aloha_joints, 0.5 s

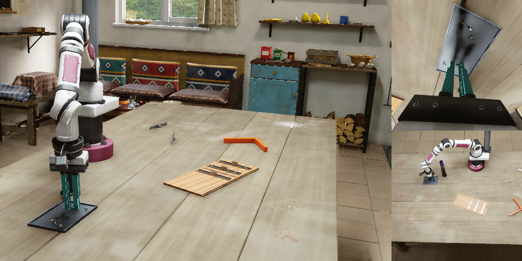R joints 66 57 77 -16 64 170, 190 -416 778, -4 14 -99, -96 -27 0, 10. Camera 752 -1339 1242, -26 93 -25, 96 28 4
[1.153, 0.991, 1.336, -0.279, 1.121, 2.967, 0.12]

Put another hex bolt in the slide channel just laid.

[1.153, 0.996, 1.337, -0.277, 1.115, 2.969, 0.00]
